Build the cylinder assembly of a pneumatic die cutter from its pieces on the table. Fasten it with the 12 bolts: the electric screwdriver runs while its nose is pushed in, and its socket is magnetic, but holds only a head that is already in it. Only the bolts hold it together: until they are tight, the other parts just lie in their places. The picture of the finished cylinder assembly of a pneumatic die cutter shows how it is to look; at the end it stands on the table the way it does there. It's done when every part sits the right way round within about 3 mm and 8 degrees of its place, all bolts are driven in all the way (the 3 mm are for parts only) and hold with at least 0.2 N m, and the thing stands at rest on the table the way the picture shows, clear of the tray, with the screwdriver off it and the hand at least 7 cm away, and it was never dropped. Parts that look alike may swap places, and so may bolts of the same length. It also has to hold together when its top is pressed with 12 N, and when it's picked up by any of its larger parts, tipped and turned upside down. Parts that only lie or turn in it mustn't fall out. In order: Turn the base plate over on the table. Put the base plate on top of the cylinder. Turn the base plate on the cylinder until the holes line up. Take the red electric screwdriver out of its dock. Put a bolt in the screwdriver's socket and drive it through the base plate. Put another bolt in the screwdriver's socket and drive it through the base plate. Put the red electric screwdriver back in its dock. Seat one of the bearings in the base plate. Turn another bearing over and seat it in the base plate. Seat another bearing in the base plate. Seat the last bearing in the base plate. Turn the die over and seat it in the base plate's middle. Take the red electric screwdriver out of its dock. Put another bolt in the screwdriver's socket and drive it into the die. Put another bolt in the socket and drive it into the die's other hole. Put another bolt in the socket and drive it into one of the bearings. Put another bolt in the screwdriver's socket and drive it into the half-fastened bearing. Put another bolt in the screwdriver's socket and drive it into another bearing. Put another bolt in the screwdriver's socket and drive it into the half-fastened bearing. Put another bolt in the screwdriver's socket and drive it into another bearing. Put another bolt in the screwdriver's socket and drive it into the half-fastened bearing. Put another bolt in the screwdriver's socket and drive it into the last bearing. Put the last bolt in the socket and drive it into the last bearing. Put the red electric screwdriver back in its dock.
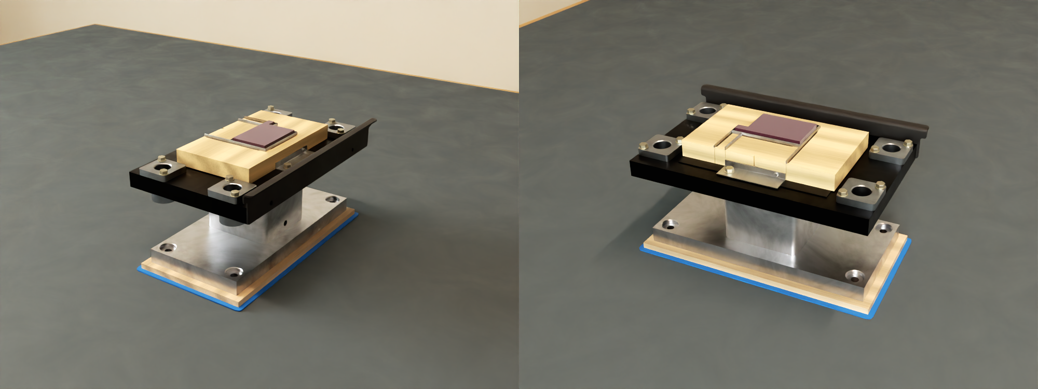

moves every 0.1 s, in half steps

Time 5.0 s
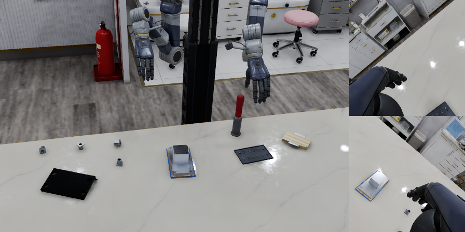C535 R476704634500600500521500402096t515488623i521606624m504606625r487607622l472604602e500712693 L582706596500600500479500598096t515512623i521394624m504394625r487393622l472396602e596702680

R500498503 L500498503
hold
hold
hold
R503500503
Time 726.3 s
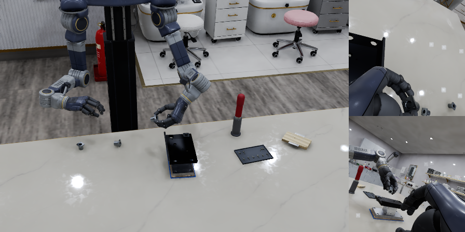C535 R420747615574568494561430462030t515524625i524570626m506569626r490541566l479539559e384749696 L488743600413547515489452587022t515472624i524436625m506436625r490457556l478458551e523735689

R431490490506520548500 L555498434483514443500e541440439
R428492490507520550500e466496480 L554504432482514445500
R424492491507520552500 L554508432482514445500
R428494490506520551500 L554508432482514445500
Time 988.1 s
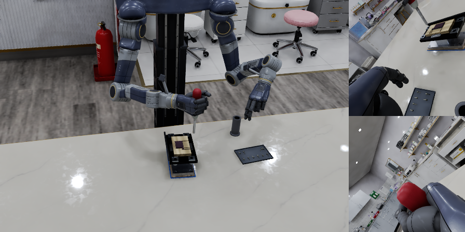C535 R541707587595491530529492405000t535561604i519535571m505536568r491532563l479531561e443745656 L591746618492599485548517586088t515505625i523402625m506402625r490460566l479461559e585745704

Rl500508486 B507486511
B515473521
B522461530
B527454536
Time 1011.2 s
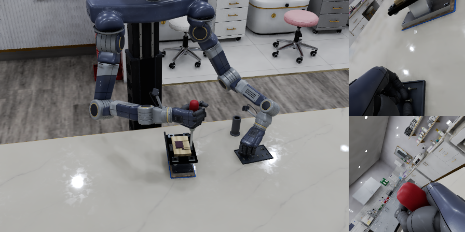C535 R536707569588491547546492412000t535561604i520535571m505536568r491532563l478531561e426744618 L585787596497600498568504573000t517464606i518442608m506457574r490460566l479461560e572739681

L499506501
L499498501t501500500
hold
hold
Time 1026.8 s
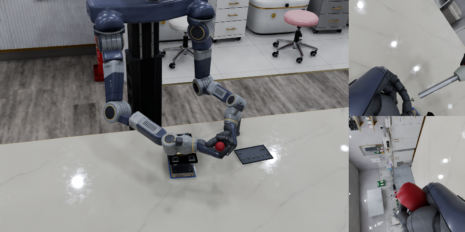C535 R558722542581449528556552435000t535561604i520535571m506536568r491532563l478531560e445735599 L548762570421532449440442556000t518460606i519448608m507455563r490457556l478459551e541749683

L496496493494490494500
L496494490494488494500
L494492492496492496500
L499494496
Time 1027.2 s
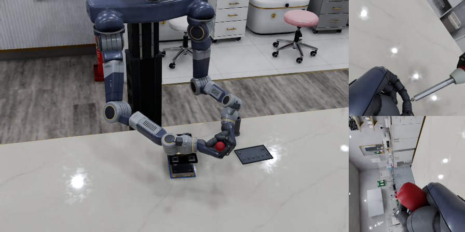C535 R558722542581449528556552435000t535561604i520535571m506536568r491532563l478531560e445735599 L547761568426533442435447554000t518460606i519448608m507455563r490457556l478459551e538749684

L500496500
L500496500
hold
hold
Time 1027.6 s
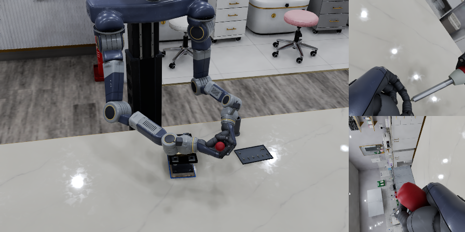C535 R558722542581449528556552435000t535561604i520535571m506536568r491532563l478531560e445735599 L547761567426533442434447554000t518460606i519448608m507455563r490457556l478459551e539749683

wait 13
Rm500510489
hold
hold
hold
L499498501
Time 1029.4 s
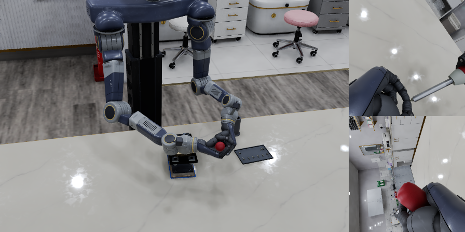C535 R558722542581449528556552435000t535561604i520535571m505536568r491532563l478531560e445735599 L547761567426533442434447554000t518460606i519448608m507455563r490457556l478459551e539749684

L497500503
Rl501509487 L497502506
hold
hold
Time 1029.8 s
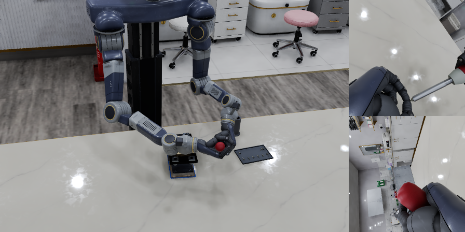C535 R558722543581449528556552435000t535561604i520535571m505536568r491532563l478531561e445735599 L547761568426533442434447554000t518460606i519448608m507455563r490457556l478459551e538749684

L499498501
L499496499
Lt503485491
hold
hold
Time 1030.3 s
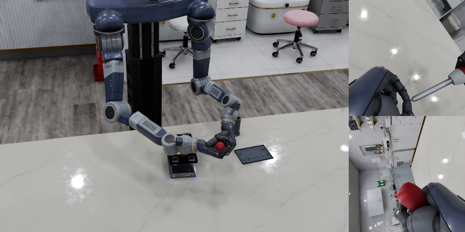C535 R558722542581449528556552435000t535561604i520535571m505536568r491532563l478531560e445735599 L547761568426533442434447554000t518460606i519448608m507455563r490457556l478459551e539749684

hold
Rl500508487
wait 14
L499498501500498497500
L496496501500492492500
L496496501499488487500
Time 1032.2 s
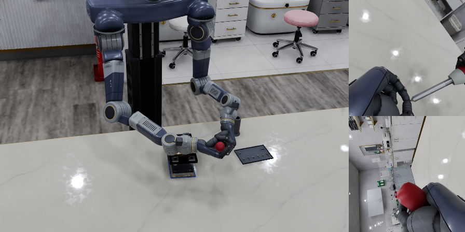C535 R558722542581449528556552435000t535561604i520535571m505536568r491532563l478531560e445735599 L547761567428535440432449552000t518460606i519448608m507455563r490457556l478459551e538749684

L496496501497486486500
Rl500509487 L497496503497488486500
L497496503500492492500
L499498501i504516486
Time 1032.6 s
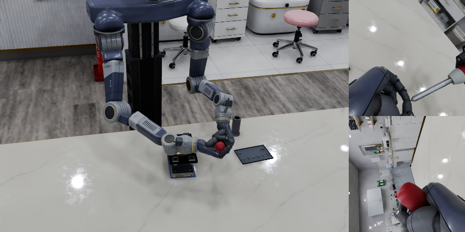C535 R558722542581449529556552435000t535561604i520535571m505536568r491532563l478531560e445735599 L547761567437541434423456546000t518460606i519448608m507455563r490457556l478459551e533749686

hold
hold
Lt502485491
hold
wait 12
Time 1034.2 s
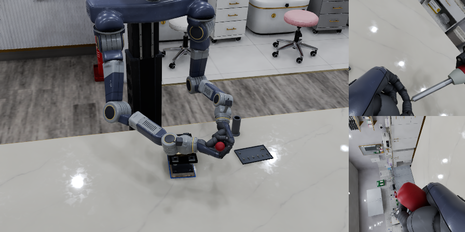C535 R558722542581449529556552435000t535561604i520535571m505536568r491532563l478531560e445734599 L547761567437541434423455546000t518460606i519448608m507455563r490457556l478459551e533749686

Rl501509487 L499498501500502503500
L499498501500508508500
L500498500500512511500
Ri502510484 L503498500500516514500
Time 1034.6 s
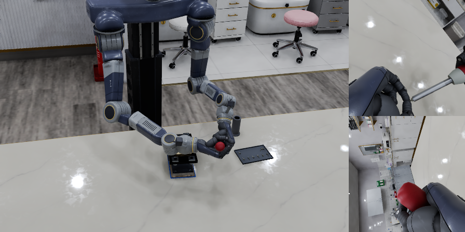C535 R558722542581449529556552435000t535561604i520535571m505536568r491532563l478531560e445734599 L547761567432537437428451550000t518460606i519448608m507455563r490457556l478459551e535749685

L503498500501516516500
Rl500509487 L500498500501516516500
L499498501501514516500
L499498501501514516500e538496490
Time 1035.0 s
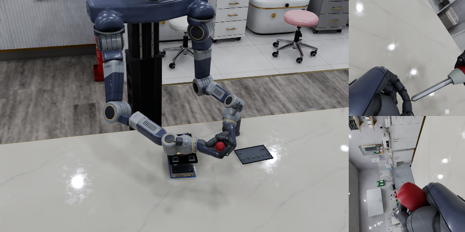C535 R559722542581449529556552435000t535561604i520535571m505536568r491532563l478531560e445735599 L547760567421529446441443557000t518460606i519448608m507455563r490457556l478459551e542749682

L499500501500510511500
L499498501500506506500
hold
hold
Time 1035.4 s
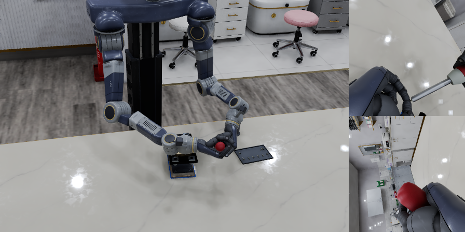C535 R559722542581449528556552435000t535561604i520535571m505536568r491532563l478531560e445735599 L547760568417524451447440560000t518460606i519448608m507455563r490457556l478459551e546748681

hold
hold
hold
hold
hold
hold
hold
hold
Rr498512491
Rl500509488 Li504517486
hold
hold
Rr499512491
hold
hold
hold
hold
hold
Rr500512492
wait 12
Ri501510484m501510489r499512491
hold
hold
hold
hold
hold
Ri502510485l499509488
Rr498512492
L499500501t501492496i502509494
Lt500501500i500501500
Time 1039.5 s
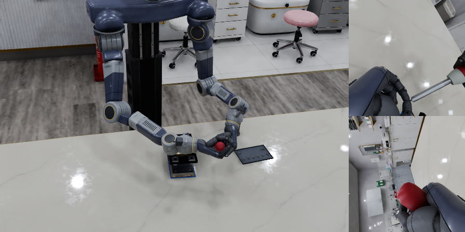C535 R558722542581449528555552435000t535561604i519535571m506536568r490532563l478531560e445735599 L547760567417524451447440560000t518460607i519448608m507455563r490457556l478459551e546748681

Lt500502500i500499500
Rm500509489l500509488 Lt500503500i500497500
Lt500504500i500495500
Lt500507501i499491500m500501503r500501502l500501501
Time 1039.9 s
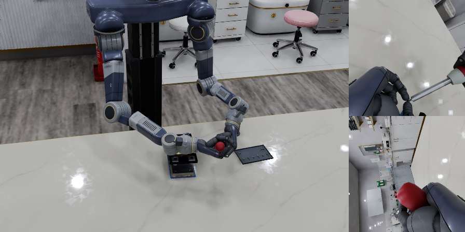C535 R558722542581449528556552435000t535561604i519535571m506536568r490532563l478531560e445735599 L547760567417524451447440560000t518464607i519444608m507455563r490457556l478459551e546748681

Ri502510485r499512492 Lt500505500i499493500m500501506r500504503l501502505
Rl501508488 Lr500501505l501502505
Lm500500506r500501503l501502504
Rr500512491 Lm499500506r500499505l500500504
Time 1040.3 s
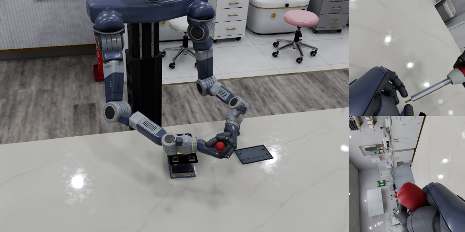C535 R558722542581449528556552435000t535561604i520535571m506536568r490532563l478531560e445735599 L547760567417525451447440560005t518468607i518438608m507456570r490459561l479461556e546748681

hold
Rl499510487 Lr500499503l500500503
R499496501 Lm500500501r500500502
R497494500
R497490497 L499500504
